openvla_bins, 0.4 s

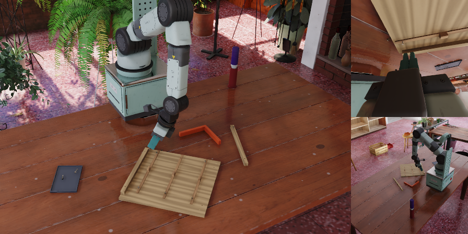R -90 108 1694, -41 71 57, -26 51 -82, 6. Camera 1068, 2 -84 -54

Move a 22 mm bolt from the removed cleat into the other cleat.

126 130 130 128 129 128 0
